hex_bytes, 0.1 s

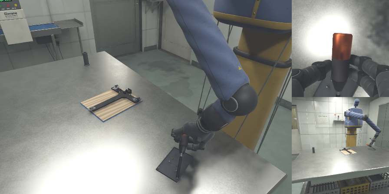R 161 596 585, -21 87 44, 94 30 -14, 27, tips 0 -26 176, 15 24 178, -15 24 177. Base. Camera 669, 0 54 84, 100 0 0

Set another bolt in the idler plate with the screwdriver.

800800800800800800EB5800800800800800800800800800800800800
